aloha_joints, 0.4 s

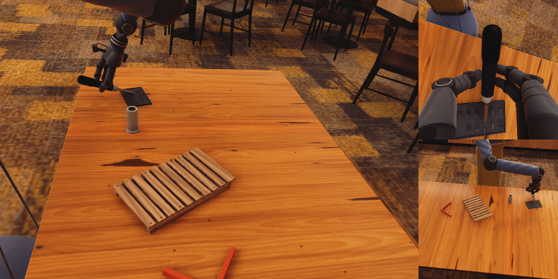R joints 71 1 -100 81 -72 5 87, 563 253 69, -36 16 -92, 16 98 11, 22, tips 0 -22 175, 15 22 177, -15 22 177. Torso joints 856. Base. Camera 274 -962 708, 46 67 -58, 86 -50 10
[1.235, 0.015, -1.748, 1.412, -1.249, 0.089, 1.516, 0.14, 0.000, -0.022, 0.175, 0.015, 0.022, 0.177, -0.015, 0.022, 0.177, 0.856, 0.000, 0.000, 0.000]

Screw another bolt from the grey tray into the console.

[1.270, 0.004, -1.794, 1.369, -1.208, 0.144, 1.504, 0.05, 0.000, -0.002, 0.166, 0.015, 0.007, 0.172, -0.015, 0.007, 0.171, 0.855, 0.000, 0.000, 0.000]
